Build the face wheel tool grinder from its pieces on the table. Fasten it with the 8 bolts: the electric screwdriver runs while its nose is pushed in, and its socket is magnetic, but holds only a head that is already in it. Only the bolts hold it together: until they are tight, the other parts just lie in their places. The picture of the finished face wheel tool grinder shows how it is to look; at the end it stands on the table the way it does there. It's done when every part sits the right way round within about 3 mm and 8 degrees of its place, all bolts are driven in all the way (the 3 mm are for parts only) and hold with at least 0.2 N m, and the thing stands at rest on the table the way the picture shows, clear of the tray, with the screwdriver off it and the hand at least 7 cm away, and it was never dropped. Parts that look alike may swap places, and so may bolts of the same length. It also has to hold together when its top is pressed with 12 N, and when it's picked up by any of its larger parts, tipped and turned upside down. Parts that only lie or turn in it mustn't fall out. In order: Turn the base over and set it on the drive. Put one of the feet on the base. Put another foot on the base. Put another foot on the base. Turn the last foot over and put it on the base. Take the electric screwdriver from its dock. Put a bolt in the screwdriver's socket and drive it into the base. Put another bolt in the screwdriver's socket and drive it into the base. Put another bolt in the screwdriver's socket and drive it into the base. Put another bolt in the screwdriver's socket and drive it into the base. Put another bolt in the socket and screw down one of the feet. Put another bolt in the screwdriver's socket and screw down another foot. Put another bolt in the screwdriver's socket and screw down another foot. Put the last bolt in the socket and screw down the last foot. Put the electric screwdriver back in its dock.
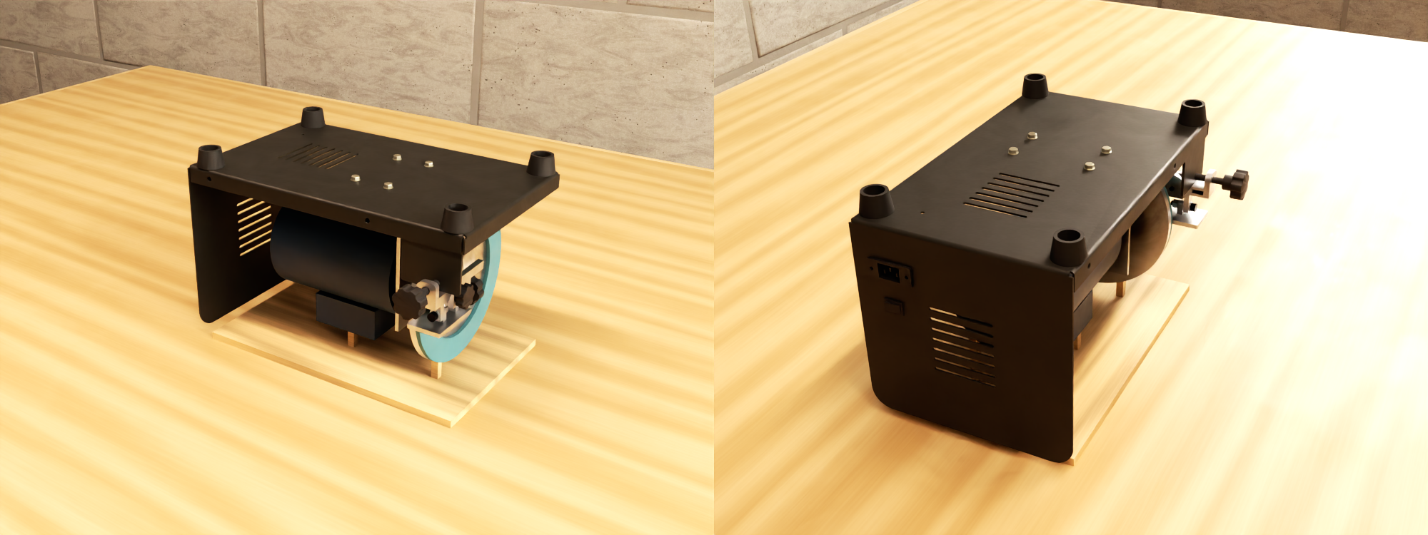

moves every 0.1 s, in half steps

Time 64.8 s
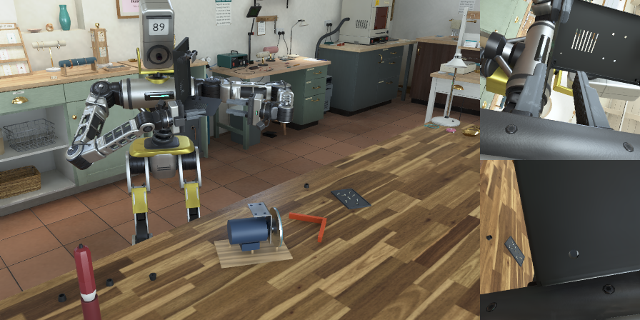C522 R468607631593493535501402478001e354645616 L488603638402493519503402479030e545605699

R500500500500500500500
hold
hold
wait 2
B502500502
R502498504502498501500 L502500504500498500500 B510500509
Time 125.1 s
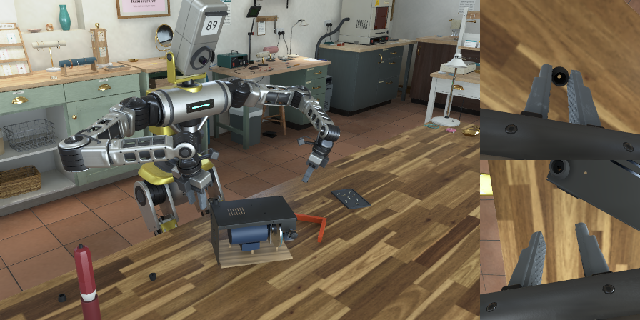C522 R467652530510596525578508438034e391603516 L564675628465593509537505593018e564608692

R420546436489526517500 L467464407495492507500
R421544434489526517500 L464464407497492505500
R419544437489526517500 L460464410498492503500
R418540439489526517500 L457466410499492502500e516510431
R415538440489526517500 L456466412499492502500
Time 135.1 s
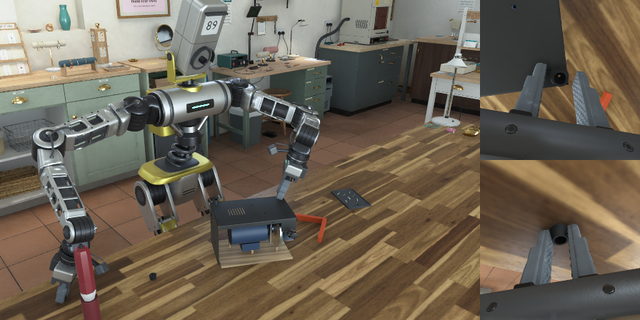C522 R382691477466594499499499400018e366603530 L532654554466594504512500599030e560612623

R515446503501492498500 L512452501500498500510
R545440512501476496500 L531452514499494497500
R579454520502460494500 L553474532502490494513
R598466526502448494500 L572498547501486491500
R605470528501444491500 L581514555500484490514
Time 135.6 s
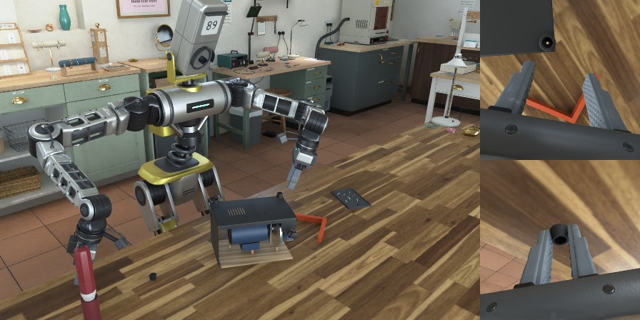C522 R397678480471595492526499403018e364600532 L542646560470595502506499600053e564607629

R606472529501444491500 L582522561500482490500
R609472528501446491500 L581522565501482488514
R608470530501444491500 L580518567501480488500
R604468532501444491500 L577516567501480488511
R603466534500444493500 L574512570503480488500
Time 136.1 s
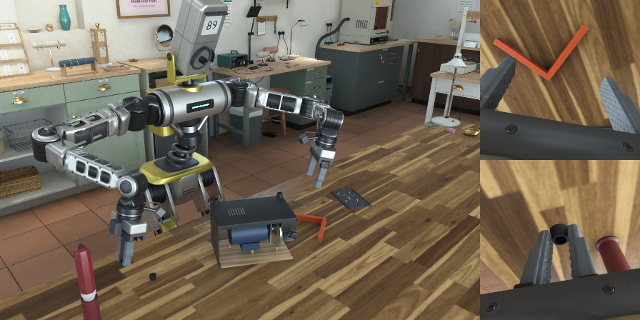C522 R425670489486597481570496429018e368602528 L564651577479598497488500599092e570608650

R604464532499442494500 L571510573503482488508
R604464532498440496500 L571510577503482488500
R601464533497440498500e549506471 L570510579503480488500
R600462534496440499500 L566512581503480488500
R599460536494440501500 L563514582505482489500
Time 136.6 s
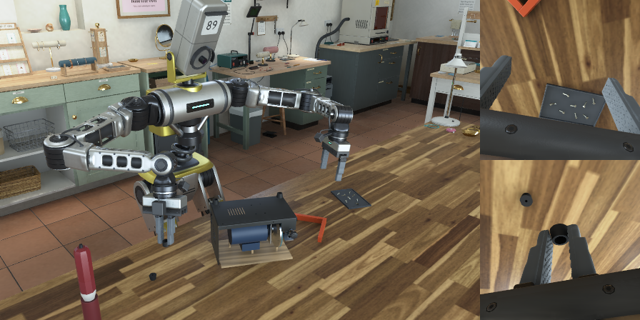C522 R452660497501597475597492477018e380604521 L583654598491600497470500595100e571606669

R598458538493438503500 L558514578505484489500
R596456537492438504500 L552512572504484491500
R596456537491436503500 L541508557503488492500
R595458538491436503500 L529506539502492494500
R586474534492444504500 L514502519
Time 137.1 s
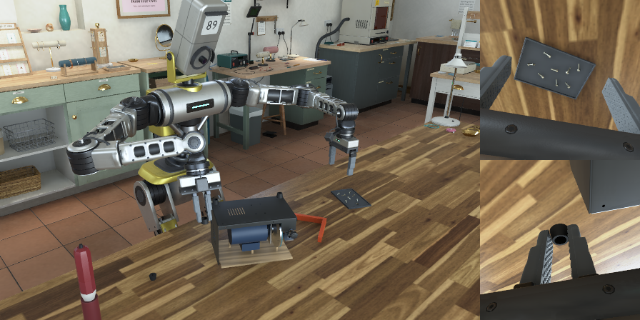C522 R478649508514595472594496535018e399605514 L595657614499600500459500591100e568604681

R572494530493452503500 L505500506501498498500
R546516517496470499500 L500500500
R520530506498488499500
R503526502
R500510500500500500500
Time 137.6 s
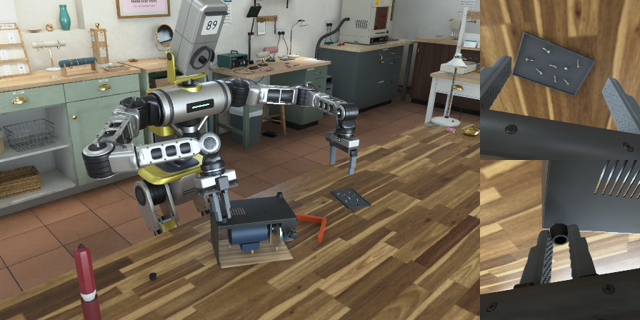C522 R489652512520594473583499556018e407607513 L596657615500600500458500591100e568604682

hold
hold
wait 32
R497504501
R496510499
R496512499
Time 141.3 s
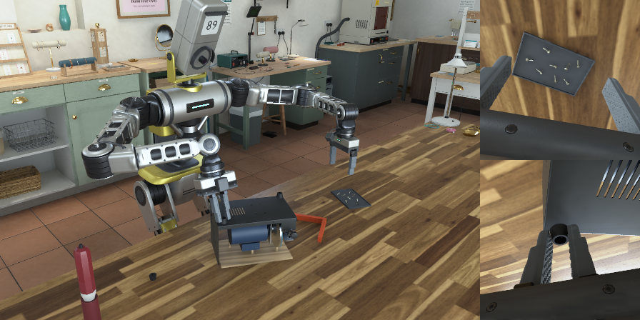C522 R488653512520594473583499556018e407607513 L596657615500600500458500591100e568604682

R498508499
R500504500
R500502500
hold
hold
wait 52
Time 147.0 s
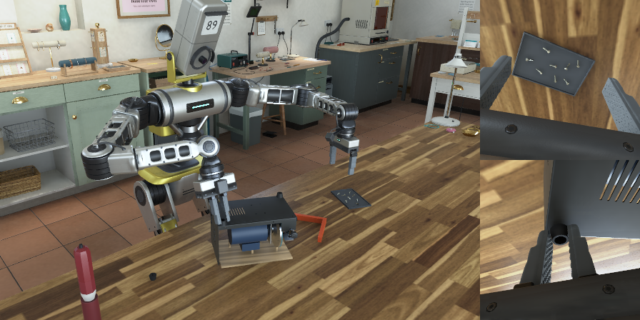C522 R488654512520594473583499556018e407608513 L596657615500600500458500591100e568604682

R500500500500500500515
R500500500500500500512
hold
hold
R499490502 L505508503499502502460
R497466505 L515528513496510502460
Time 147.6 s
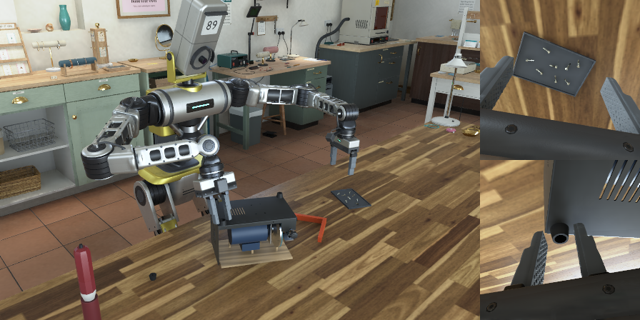C522 R488652512520594473583499556030e407607513 L596658616499600499459500591080e568605682

R485452504506508499500 L524542519494506501460
R461468500518526495500 L529540515496478499460
R441496491528540490504 L530532506497452501460
R432518485535548488500 L525526495500442500483
R432528485537552489500 L520522492502440501500
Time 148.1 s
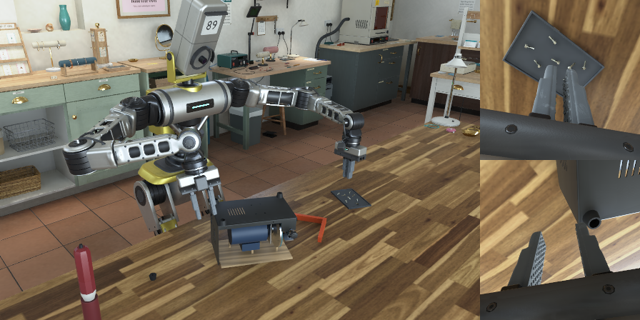C522 R475649510521597488595483527034e395605515 L603668617499600497433502574009e568607682

R432534485537552489500 L517520492502438501500
R434534484537552489500 L516518494500438500500
R435534482537552489500 L513518492500440500500
R438534482537552489500 L514518490500440500500
R439536480535552488500 L512518489502438501500
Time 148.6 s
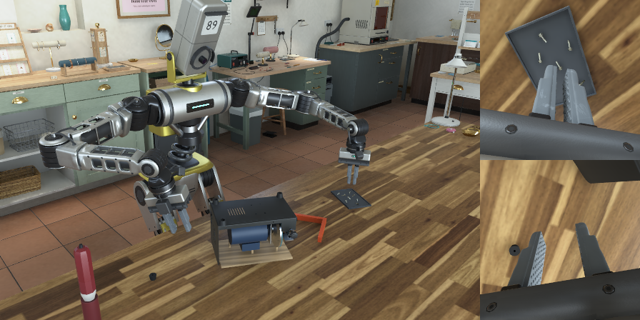C522 R458658506530595509592473472034e375604524 L607673615500600497404500527009e568610677

R440538481535550488500 L514518490502438501500
R443542480537550489500 L514518490503438499500e504502481
R447542478537552489500 L513518492501438498500
R449540479535552488500 L512518489500440500500
R450536481535552488500 L511526491502444501500
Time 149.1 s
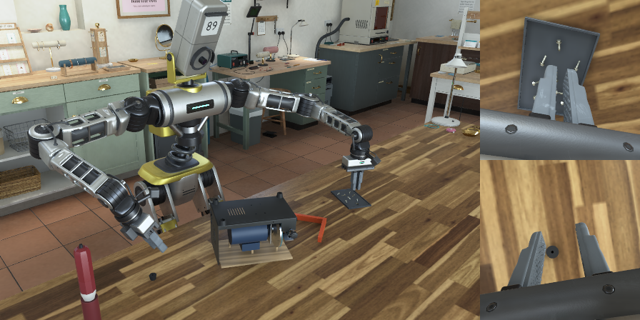C522 R443669500548585520564482425034e364600532 L611678613500600499404500471009e569612672

R455536481537550489500 L508542491502454501500
R464540485534548489500 L506552495500468500500
R477552491528540490500 L502546497500484500500
R489558495519528494500 L500532500
R503552499509514497500 L500516500
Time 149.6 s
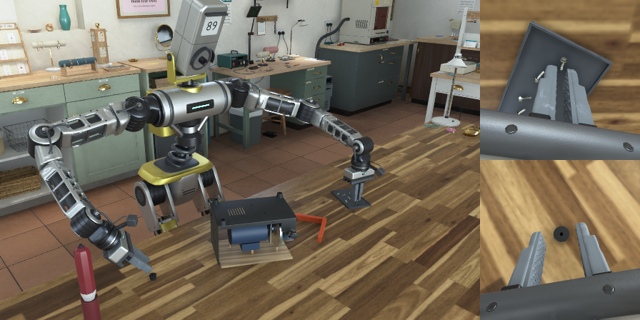C522 R436682497562575521533500406034e363601533 L611688612500600499412499452009e569616667

R509534504
R508514503
R502504501
hold
hold
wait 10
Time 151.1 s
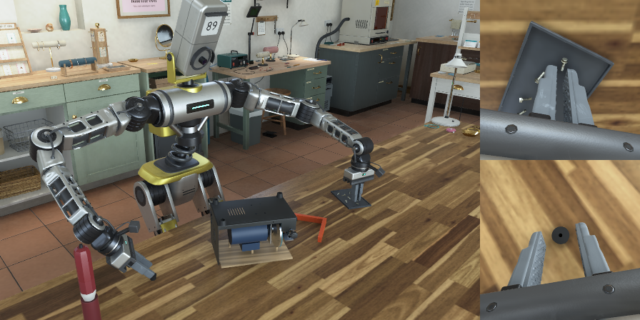C522 R438685498562575521532500405034e364603532 L612688612500600499412499452009e569616667

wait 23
R500504500
R503516502
R507524505
R507524505
R505516503498502499500
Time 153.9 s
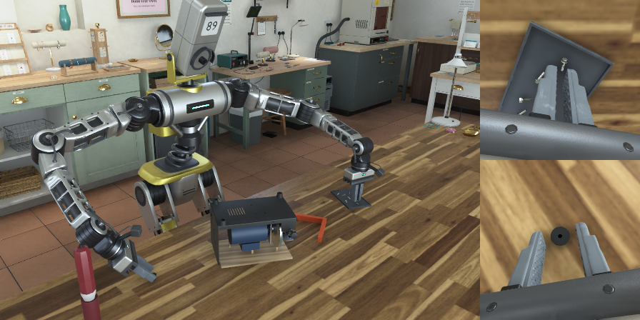C522 R439689498562575521532500405034e365605531 L612688612500600499412499452009e569616667

R502508501
R500502500500500500466
hold
hold
hold
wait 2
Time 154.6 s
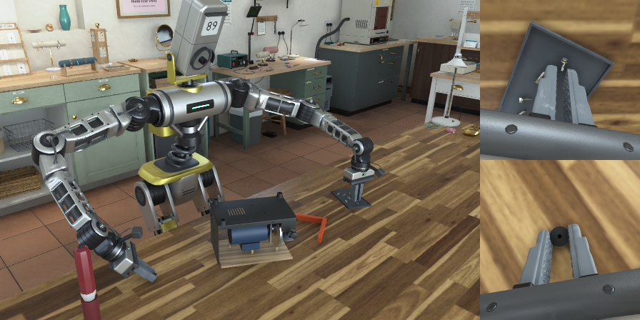C522 R439690498563575521532500405019e365606531 L612688612500600499412499452009e569616667

R500496500497500508500
R499488497493500522500
R497484493487498537500
R496490492482498551500e512490489
R495496489479498559500
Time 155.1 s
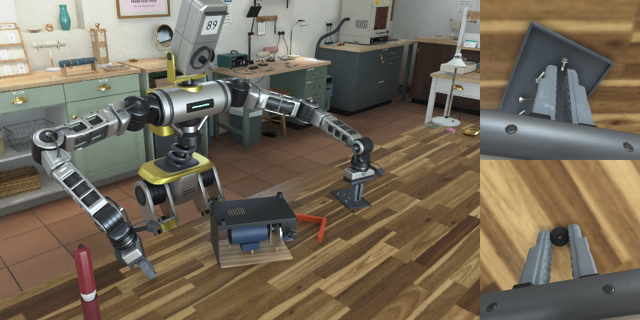C522 R438687498537592513533500406019e366604530 L612688612500600499412499452009e569616667

R493498485477500559500
R490500486477500559500
R490500486475500561500
R490504486477498562500e570524461
R490506486478498560500
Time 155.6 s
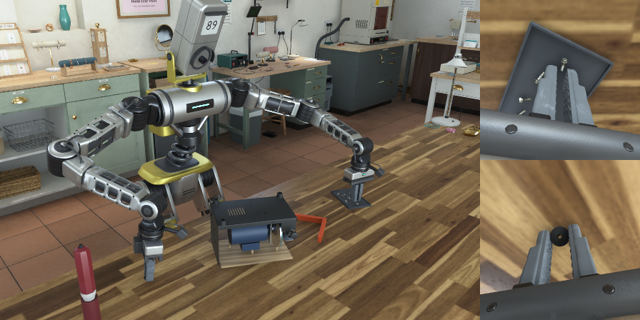C522 R436688494483598493535499406019e379609522 L612689612500600499412499452009e569616667

R490504486478500560500
R491506492479500559500
R494506491481498552500
R496506492485498540500
R498504496490500525500
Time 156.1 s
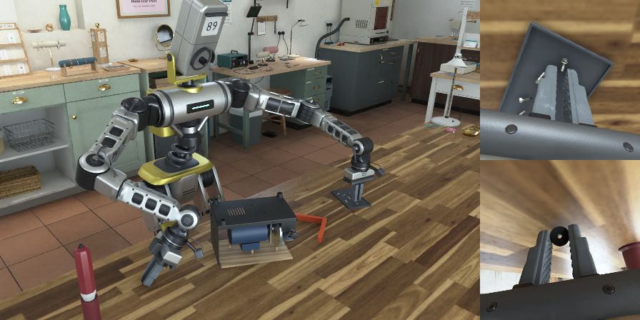C522 R434689491442578477536499407019e400616516 L612688612500600499412499452009e569617667

R497502501497500512500
hold
hold
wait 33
R500502500
R500506500
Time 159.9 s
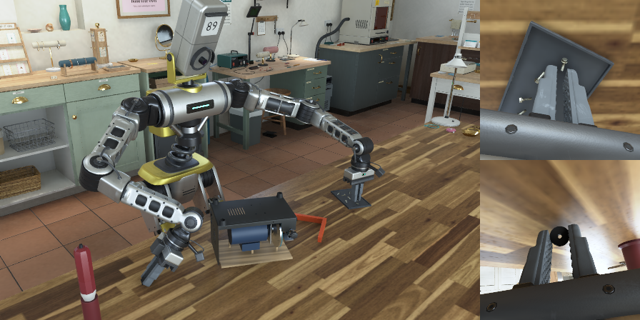C522 R434689492440577477536500407019e402617516 L612688612500600499412499452009e569617667

hold
R500502500500500500514
R500500500500500500511
R500500500499500497500
R498500499506500480500
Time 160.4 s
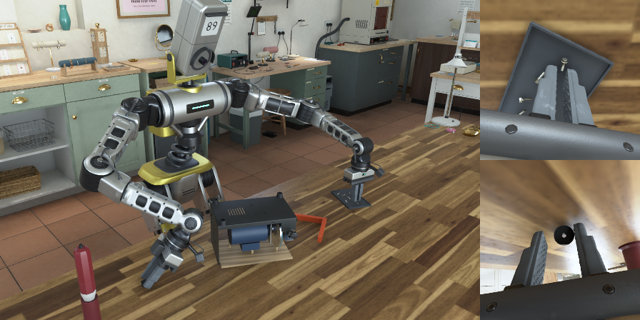C522 R434690492441577477536500407030e402617516 L612688612500600499412499452009e569617667

R498502499515500460500
R497502501523500445500
R499500502525500439500
R500500500524500436500
R500500500524500436500
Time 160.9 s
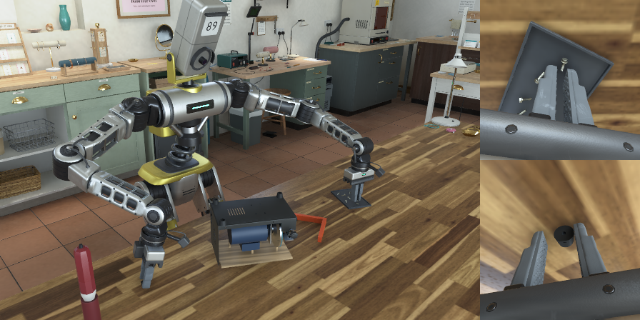C522 R434690492483598493536500407030e381610521 L612688612500600499412499452009e569617667

R500500500527500436500
R500498500527500436500
R501498498525502435500
R500500500524502436500
R498502499524500436500
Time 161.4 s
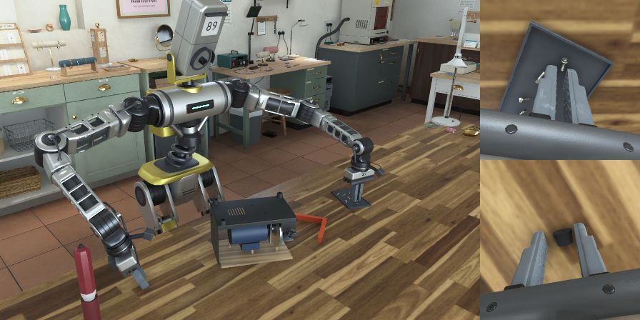C522 R434690492540590515535500406030e368605529 L612688612500600499412499452009e569617667

R498502499523500438500
R502498497519502448500
R501498498514500461500
R503498499507500478500
hold
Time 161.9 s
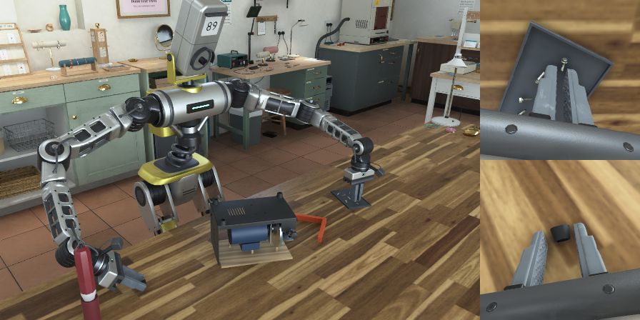C522 R433690491572564526535500406030e369611529 L612688612500600499412499452009e569617667

hold
hold
hold
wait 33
R497500498500496500500
R496498495500492500500
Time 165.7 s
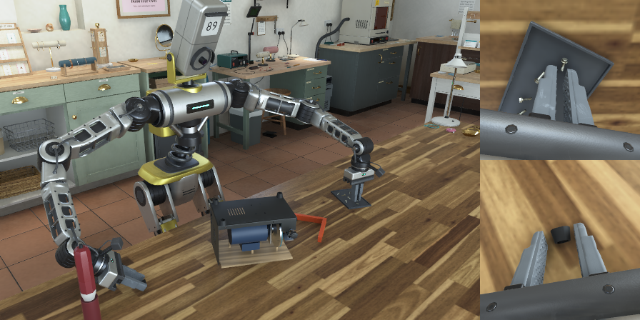C522 R433690491572564527535500406030e370611529 L612688612500600499412499452009e569617667

hold
R500500500500498500469
hold
hold
hold
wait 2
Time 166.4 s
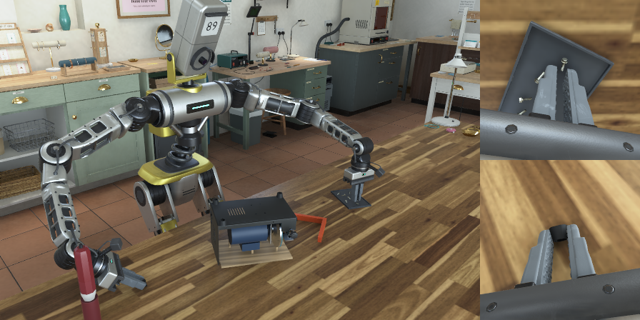C522 R433690490571564529538500407017e370612528 L612688612500600499412499452009e569617667

R502494501
R507470500496496499500
R516444501488492499500
R543434505475478497500
R571440505462466496500
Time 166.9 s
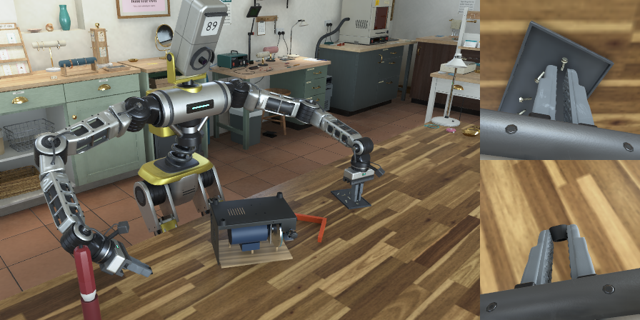C522 R440679491569567528548487413017e368607529 L612688612500600499412499452009e569617667

R588448507453458494500
R589452508450456495500
R591452509448456494500e525496481
R592452507448458494500
R591456509449458497500
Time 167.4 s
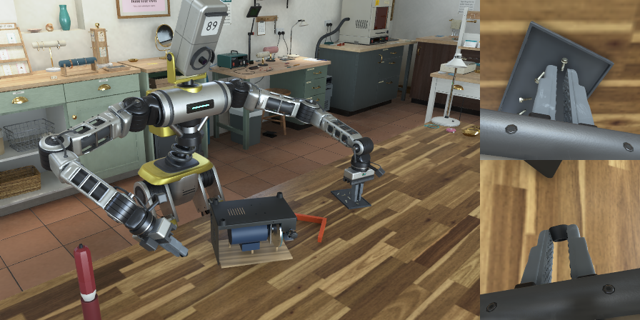C522 R464666493562576520574452453017e373606525 L612688612500600499412499452009e569616667

R589460512449458497500
R591460516450458495500
R593460520450458495500
R594464526447458495500
R592466529446458497500
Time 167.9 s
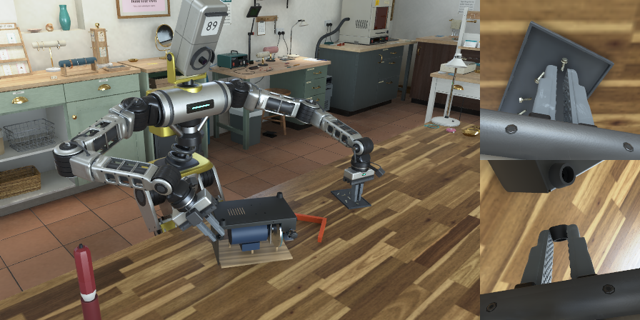C522 R488656499559580506580441511017e386608519 L612688612500600499412499452009e569617667

R590470535447460495500
R591472538447460495500
R592476543446460497500
R592476546446462497500
R591478548447462495500
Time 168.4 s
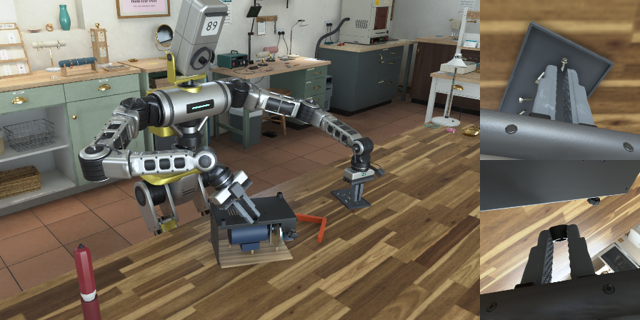C522 R513649510562578489564458564017e405609514 L612688612500600499412499452009e569617667

R594478547447460495500
R595478548446460497500
R593482549448462498500e589488505
R580498543455468496500
R562516533463474497500
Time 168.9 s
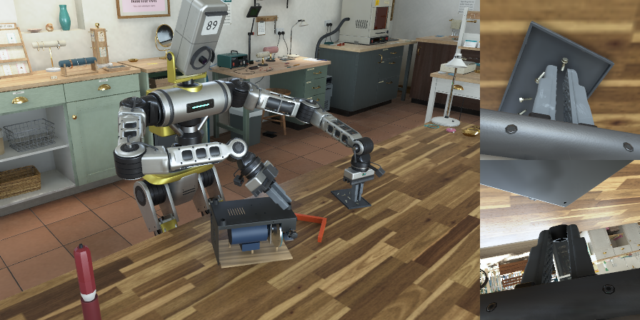C522 R536646522570568478536494593017e427608514 L612688612500600499412499452009e569616667

R535532519479484498500
R513534506
R500524500
hold
hold
hold
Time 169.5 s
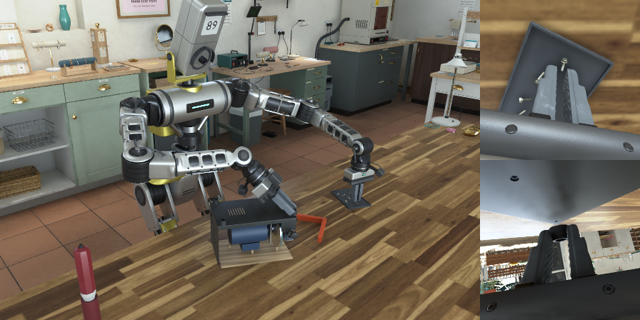C522 R539651523571566477532499595017e431611516 L612688612500600499412499452009e569616667

hold
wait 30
R500502500
R500506500
R498510499
R498510499
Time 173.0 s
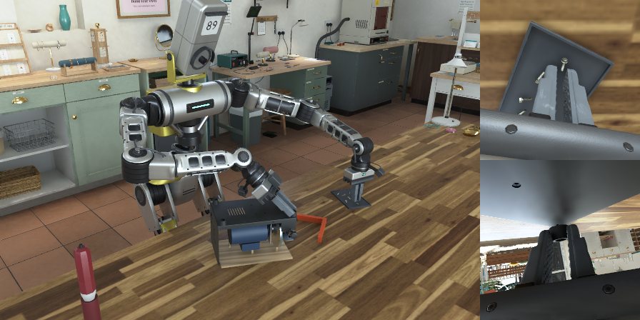C522 R539652523571566477532499595017e431612516 L612688612500600499412499452009e569616667

hold
R500504500499500502500
hold
hold
hold
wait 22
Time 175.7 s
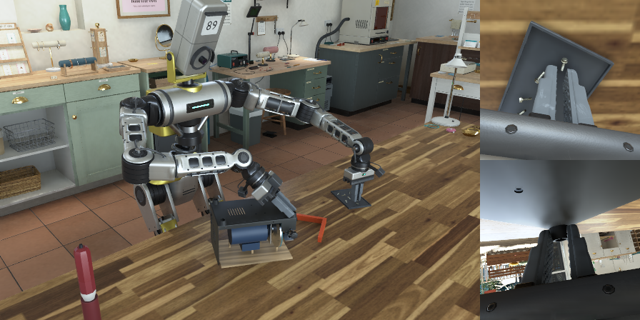C522 R539653523571567477532500595017e431612516 L612688612500600499412499452009e569616667

hold
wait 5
R500500500500500500515
R500500500500500500513
hold
hold
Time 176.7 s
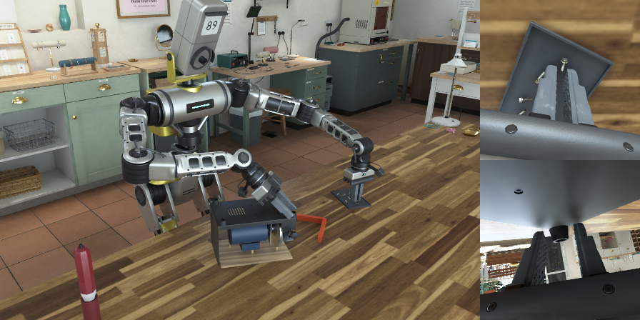C522 R539653523571567477532500595030e431612516 L612688612500600499412499452009e569616667

R494490501
R483464503501500498500
R466448501507508497500
R439456487520522492500
R417474472533536487505
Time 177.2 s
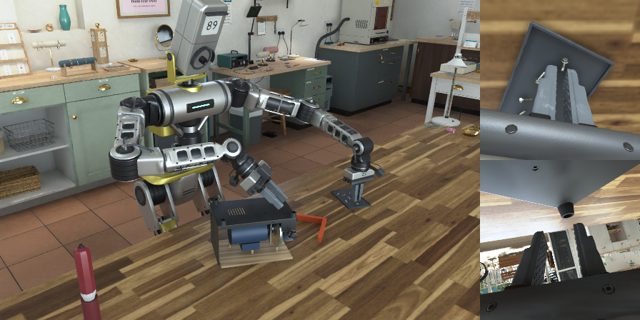C522 R529644522571566475541489590030e424609514 L612689612500600499412499452009e569616667

R405488462542544485500
R403494461543548483500
R405496459543550483500
R403496458545550484505
R403496458545548484500
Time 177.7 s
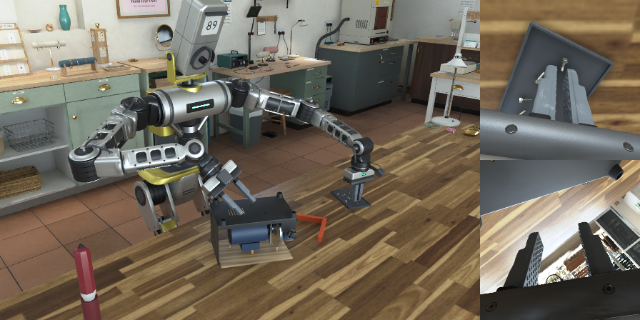C522 R503642511569566471570451552040e397610516 L612688612500600499412499452009e569616667

R403496458543548483500
R403494458543550483500
R403494458543550483505
R405496459543548483500
R403496461543548483500
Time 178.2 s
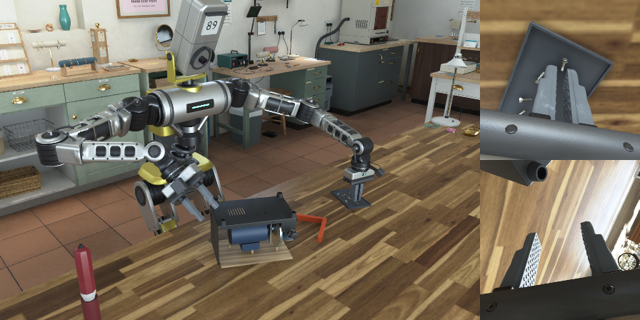C522 R477641500565568467571430494045e372603526 L612688612500600499412499452009e569616667

R403494461544548482500
R403494461544548482505
R403496458542548481500
R403498458542548481500
R401500457541548479500e459470557
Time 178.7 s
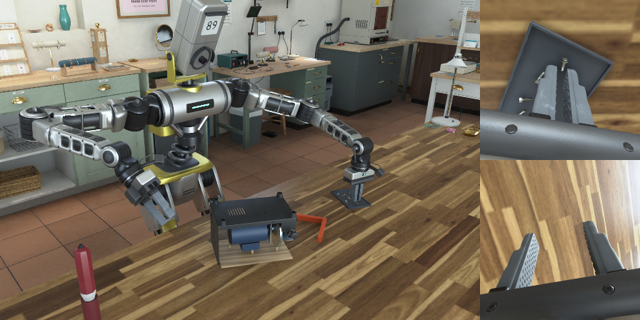C522 R451640489563570466542433439050e355591541 L612688612500600499412499452009e569616667

R401500457540546477505
R401498457541546475500
R401498457540546474500
R402500455539546471500
R402504455539546468507
